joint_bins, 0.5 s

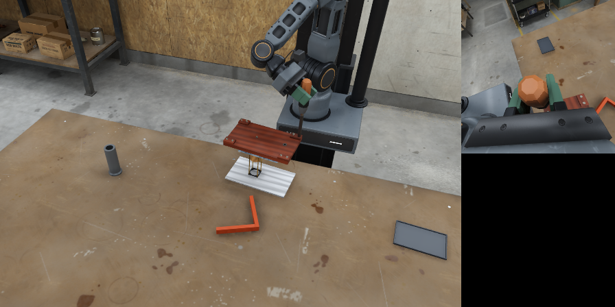R joints 31 -11 133 58 87 -126, 342 13 335, 23 85 -48, 97 -26 0, 29. Torso joints 460. Base. Camera 1387 123 979, -72 -24 -65, -32 95 0

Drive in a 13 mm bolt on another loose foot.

128 128 128 128 128 128 0 128 128 128 128
